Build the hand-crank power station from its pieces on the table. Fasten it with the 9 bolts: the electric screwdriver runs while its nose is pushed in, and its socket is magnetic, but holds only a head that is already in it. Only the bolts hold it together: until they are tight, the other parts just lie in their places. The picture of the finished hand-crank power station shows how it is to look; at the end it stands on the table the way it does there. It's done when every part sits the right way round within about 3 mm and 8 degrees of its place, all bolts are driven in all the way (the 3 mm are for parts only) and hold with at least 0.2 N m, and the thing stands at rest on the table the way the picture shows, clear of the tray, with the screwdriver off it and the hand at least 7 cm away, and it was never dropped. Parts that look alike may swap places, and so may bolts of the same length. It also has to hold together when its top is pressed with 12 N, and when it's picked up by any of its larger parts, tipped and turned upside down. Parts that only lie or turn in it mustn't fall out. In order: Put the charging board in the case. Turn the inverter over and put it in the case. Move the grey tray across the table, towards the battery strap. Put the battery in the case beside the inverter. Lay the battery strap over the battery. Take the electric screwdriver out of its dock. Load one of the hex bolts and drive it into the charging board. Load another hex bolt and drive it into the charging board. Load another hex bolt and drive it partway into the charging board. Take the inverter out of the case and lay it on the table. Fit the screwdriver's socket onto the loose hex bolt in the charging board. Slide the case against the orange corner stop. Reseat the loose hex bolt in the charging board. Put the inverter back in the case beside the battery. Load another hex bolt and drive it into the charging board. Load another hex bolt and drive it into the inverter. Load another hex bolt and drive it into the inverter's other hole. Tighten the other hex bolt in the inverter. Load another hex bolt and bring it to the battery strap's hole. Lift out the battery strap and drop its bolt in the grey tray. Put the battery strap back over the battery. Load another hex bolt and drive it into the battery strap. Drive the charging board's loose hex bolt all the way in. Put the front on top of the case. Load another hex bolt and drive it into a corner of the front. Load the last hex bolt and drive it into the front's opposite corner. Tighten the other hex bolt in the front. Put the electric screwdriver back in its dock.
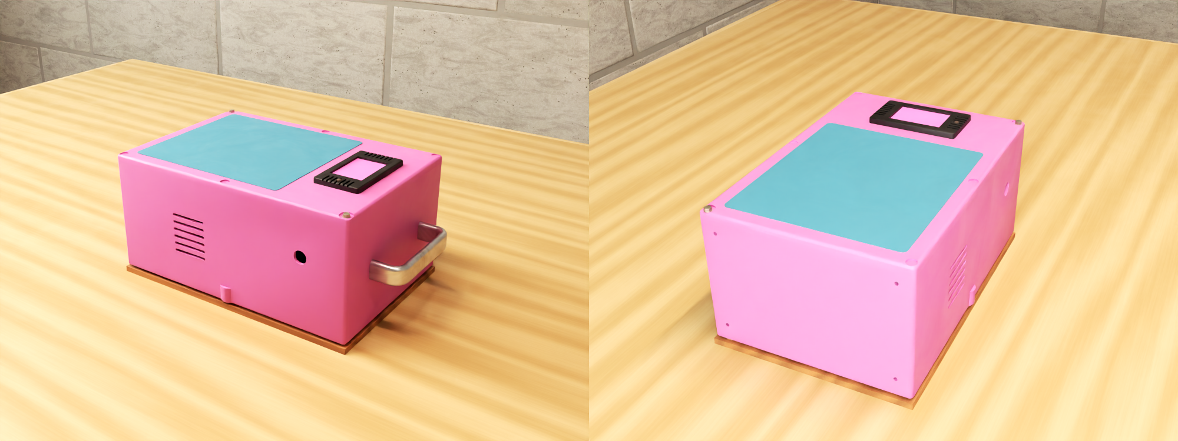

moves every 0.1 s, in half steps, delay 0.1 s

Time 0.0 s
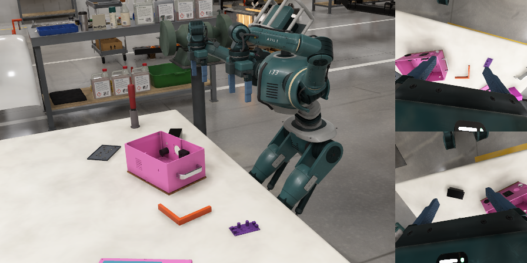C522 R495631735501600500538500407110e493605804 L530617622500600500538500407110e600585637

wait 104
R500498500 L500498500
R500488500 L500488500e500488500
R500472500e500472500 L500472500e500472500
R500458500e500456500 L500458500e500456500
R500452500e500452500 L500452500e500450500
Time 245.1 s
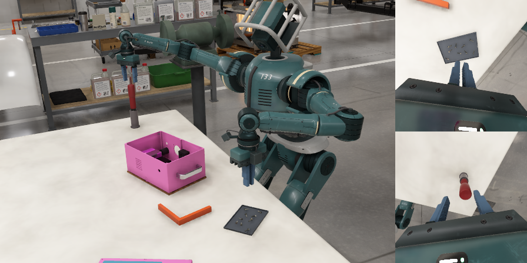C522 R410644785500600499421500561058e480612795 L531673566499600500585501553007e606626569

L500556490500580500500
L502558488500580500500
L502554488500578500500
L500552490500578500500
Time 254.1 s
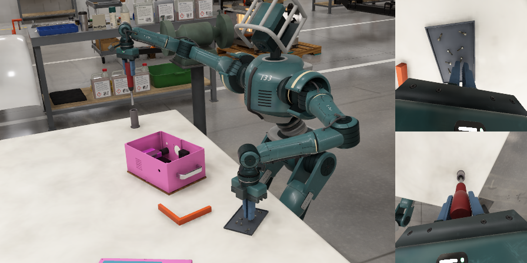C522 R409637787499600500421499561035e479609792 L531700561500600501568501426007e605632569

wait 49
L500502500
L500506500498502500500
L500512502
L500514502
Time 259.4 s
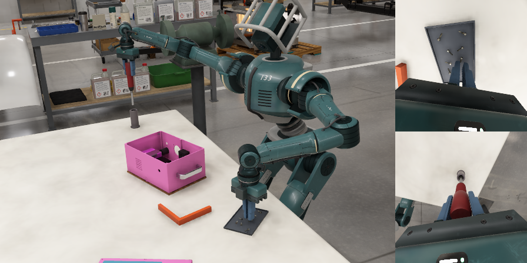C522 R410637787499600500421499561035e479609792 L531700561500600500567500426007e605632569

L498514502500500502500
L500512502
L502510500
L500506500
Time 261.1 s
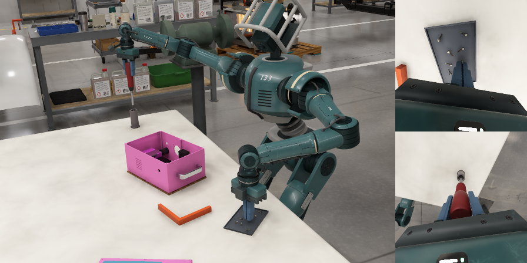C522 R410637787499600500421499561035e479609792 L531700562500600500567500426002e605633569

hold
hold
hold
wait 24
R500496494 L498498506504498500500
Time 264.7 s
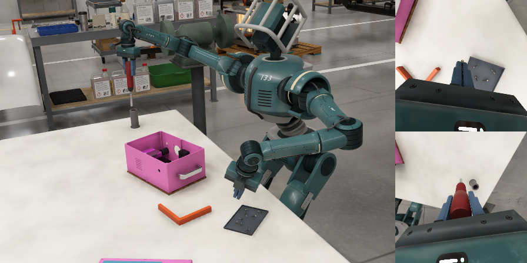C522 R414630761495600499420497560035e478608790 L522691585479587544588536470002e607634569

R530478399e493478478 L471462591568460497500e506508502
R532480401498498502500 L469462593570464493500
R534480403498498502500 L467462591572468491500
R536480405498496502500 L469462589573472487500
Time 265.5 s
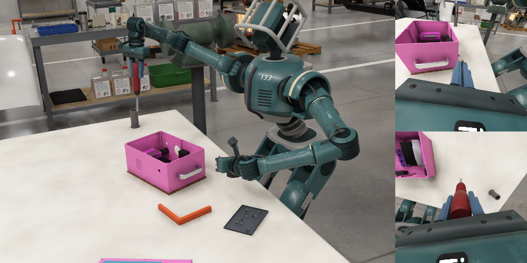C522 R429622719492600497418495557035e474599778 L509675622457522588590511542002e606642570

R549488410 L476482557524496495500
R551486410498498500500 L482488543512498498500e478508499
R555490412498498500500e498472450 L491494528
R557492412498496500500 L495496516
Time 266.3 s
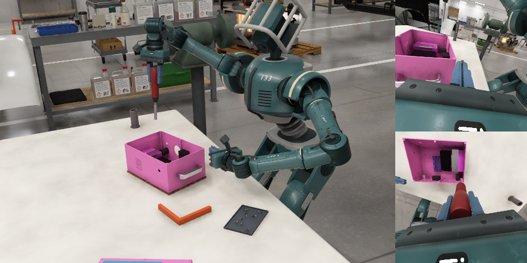C522 R453619682493600495415497553035e471589756 L504671634455508589589500545002e599647571

R571498421498498498500 L500500500
R573498421500498496500
R573498421500496496500
R573500421
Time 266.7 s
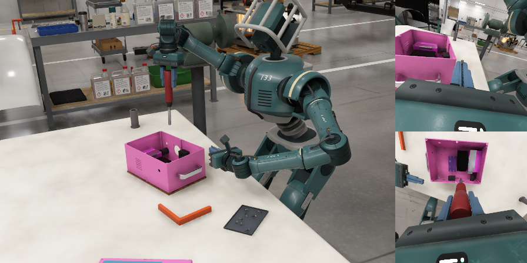C522 R468619665495600495414498552035e473584742 L504671634455508589589500545002e599647571

R579502425502498498500e525482427
R579502431502498496500
R581504431502498496500
R581506433502498496500
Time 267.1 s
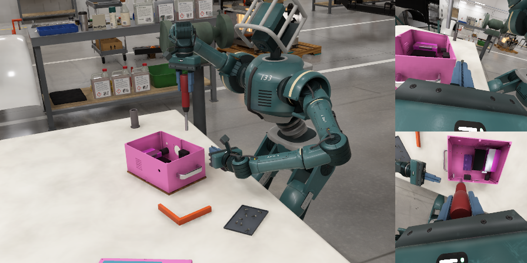C522 R484620649498600497413500550035e477581726 L504671634455508589589500545002e599647571

R582510437504498496500
R576514445504498498500
R560520456502498498500
R539522469
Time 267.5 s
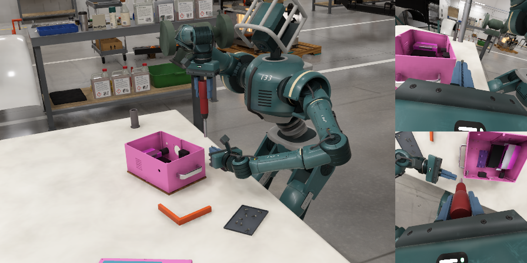C522 R501623636499600500413500549035e485581711 L504671634455508589589500545002e599647571

R519520487
R506512496
R502504500
hold
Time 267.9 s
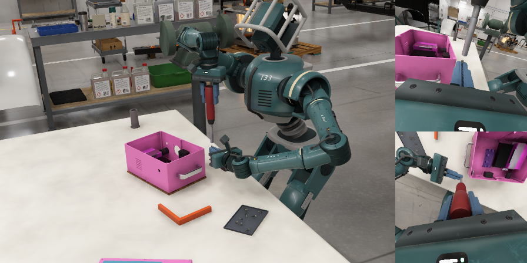C522 R505627633500600500413500549035e487582706 L504671634455508589589500545002e599647571

hold
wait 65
R500504502e502496502
R500512504
R498512504
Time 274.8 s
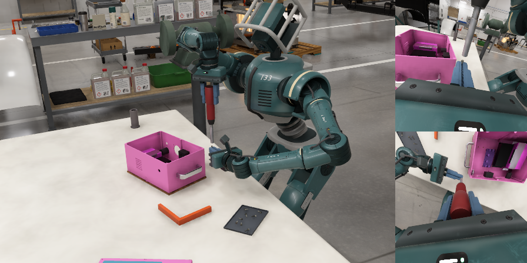C522 R505627634500600500413500549035e487582707 L504671634455508589589500545002e599647571

R498510502
R500508500
R500510502
R500510502
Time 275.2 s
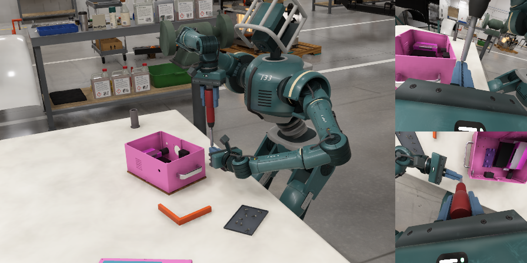C522 R504630634500600500413500549035e486582707 L504671634455508589589500545002e599647571

R498512502502500500500
R500514500 L500494500
R500514500
hold
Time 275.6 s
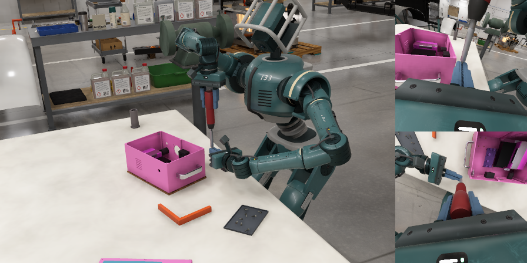C522 R504631634500600500413501549035e485583707 L504672634455509589589500545002e599647571

hold
hold
hold
hold
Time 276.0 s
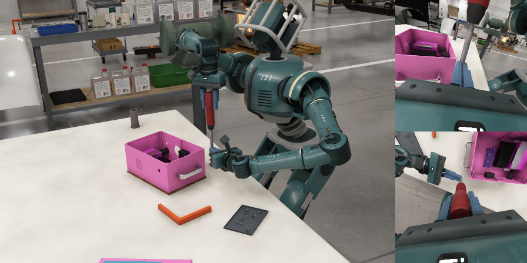C522 R504632634500600500413500549035e485583707 L504672634455509589589500545002e599647571

hold
R502502502
R502496502
R502496502
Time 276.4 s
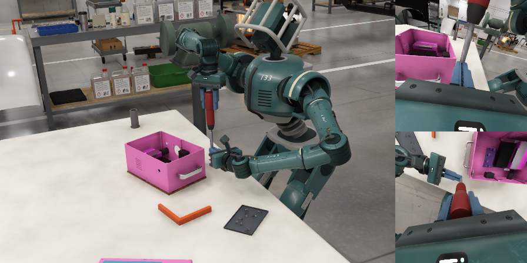C522 R504632634500600500413500549035e485583707 L504672634455509589589500545002e599647571

hold
R502502500
hold
hold
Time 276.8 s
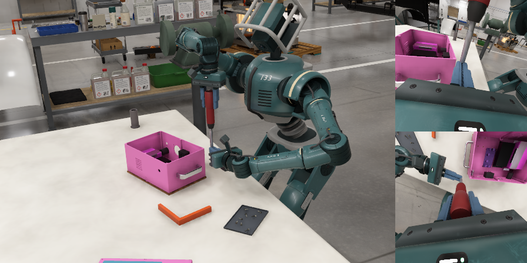C522 R504631634500600500413500549035e485583707 L504671634455509589589500545002e599647571

hold
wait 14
L500500500500500500514
L500500500500500500508
hold
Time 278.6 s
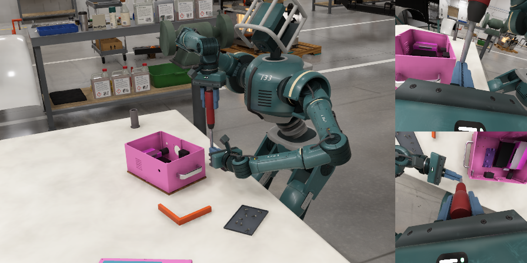C522 R504631634500600500413500549035e485583707 L504671634455509589589500545005e599647571

hold
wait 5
R498496500 L500498500
R498490500 L502498496
R498484500 L504498494
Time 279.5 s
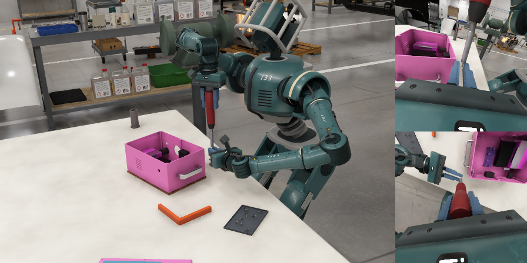C522 R504631634501600500413500549035e485583707 L504671634455509589589500545010e599647571

R500476498 L504500492
R502476498 L504500494
R502482500 L502500494
R500490500
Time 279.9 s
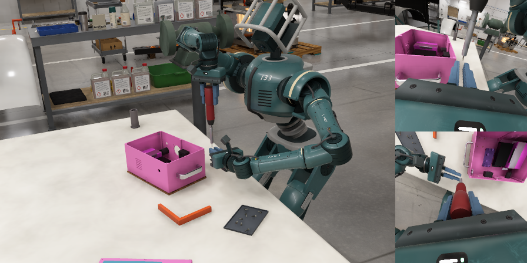C522 R504627634500600500413500549035e486582707 L505671633455509589589500545010e600646571

L500500498
hold
hold
hold
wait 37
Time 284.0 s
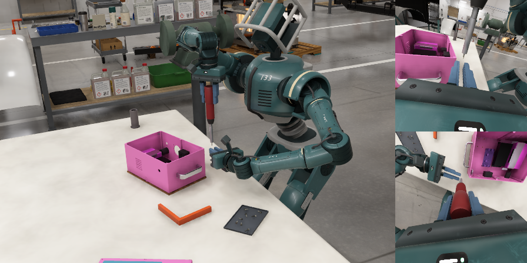C522 R504626634500600500413500549035e487581707 L505671633455509589589500545010e600646571

L500500500500500498503
R490498502 L502500496500500492503
R476498501 L504502490501498484503
R452498500 L507506480501494466496
R428498499 L509510470502492448500
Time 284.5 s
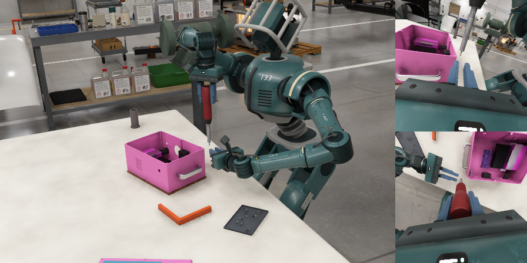C522 R501626634500600500413500549035e486582707 L505671631455512589589492546013e601645570

R410498501 L509510462502488436500
R400498500 L510512458503484430500
R398498500 L512514456503478428500
R396498500 L514516454503474426500
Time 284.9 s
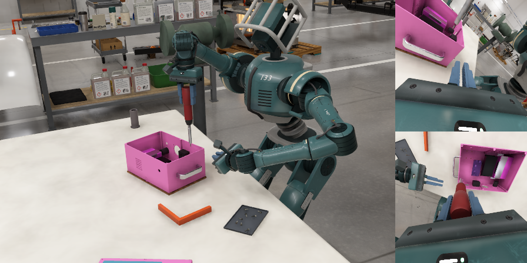C522 R482626634501600500413500549035e482586708 L507674623457531585570453553007e603638569

R404506502498498502500 L514518454503472428500
R418516501 L512522454501468430500
R442536500 L512522454499464432500
R464554499 L514520454498462434500e498468500
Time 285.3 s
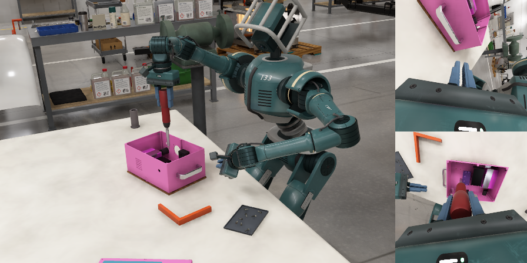C522 R462629634500600499412501548035e480591706 L510678613461552576525427563007e604632569

R484568499e482524507 L512522454498458438500
R494574502 L512526456498456438500e492472500
R500572500e486532505 L512528454496452440500
R500556500 L512520454494450444500e490468500
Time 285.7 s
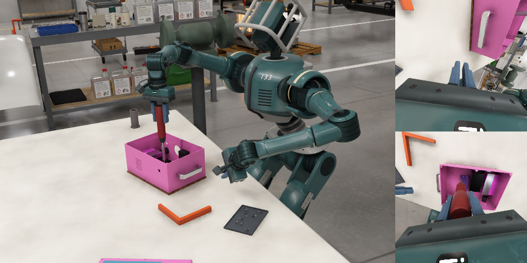C522 R459644634500600499412500548035e476596708 L513683604467569564470428563007e604627569

R504550500e490526502 L516526455494446446500
R504534500500500500500 L512520452492444448500e486468501
R502528502 L514526452490442450500
R498514500 L510520450488440454500
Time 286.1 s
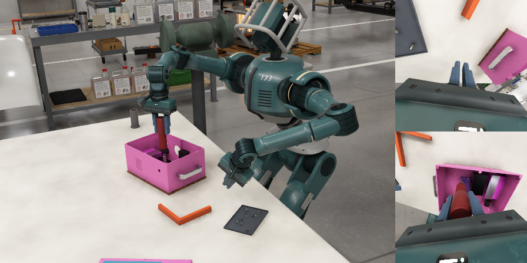C522 R460654634500600500412500548035e473601709 L516688594475584548424452544007e602622569

L514524452488438458500e488490500
R500500500 L514522450487436462500
L516522451485436465500e492502500
L514524450483434467500
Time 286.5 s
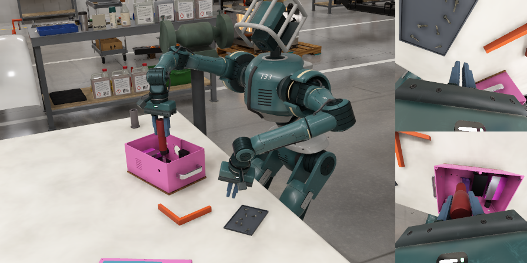C522 R459656634500600500412500548035e473601709 L519693583484594531402481506007e599618569

L514522450481432469500e486502499
L514520452479432473500
L514518456479434477500
L511516460479440483500
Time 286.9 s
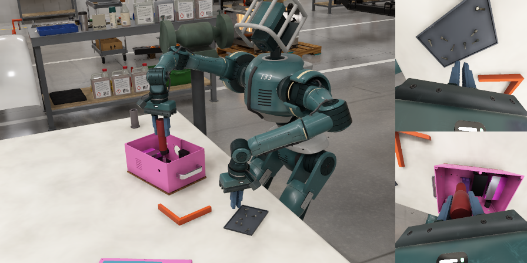C522 R459655634500600500412500548035e473601709 L522698573494599512408500460007e596618569

L509510470484454487500e492508500
L507506480488470492500
L504504488494484496500e500512498
hold
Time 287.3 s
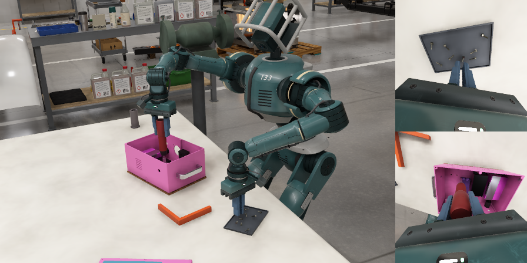C522 R459656634500600500412500548035e473601709 L523700567501600500424501435007e594619569

hold
hold
hold
hold
hold
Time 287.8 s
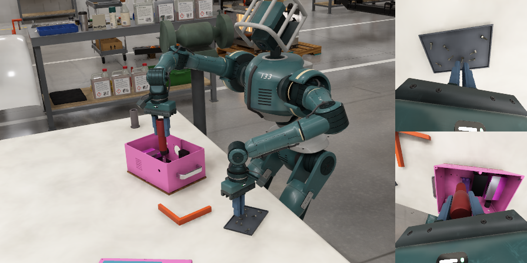C522 R459656634500600500412500548035e473601709 L524700567501600500425501434007e594620569

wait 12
R500502500
R500504500
R500506500
R500506500
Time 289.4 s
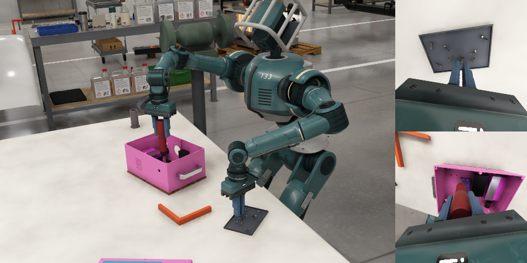C522 R459656634500600500412500548035e472601709 L524700567501600500425501434007e594620569

R500506502
R500504502
R500504500
hold
